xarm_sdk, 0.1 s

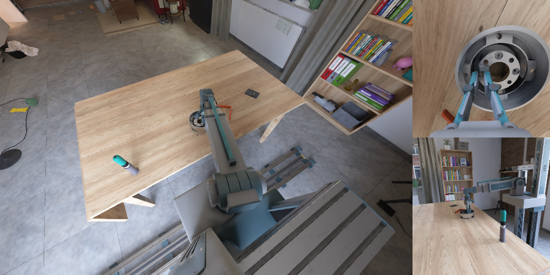R 554 -160 57, -5 8 -100, 88 48 0, 11. Base. Camera 14 136 844, 45 -26 -85, -50 -87 0
arm.set_servo_cartesian([554.3, -160.4, 57.4, -179.8, -5.4, 118.9])
arm.set_gripper_position(94)
base.move(0.0, 0.0, 0.0)

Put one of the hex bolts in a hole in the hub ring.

arm.set_servo_cartesian([554.3, -160.4, 57.4, -179.8, -5.5, 118.9])
arm.set_gripper_position(227)
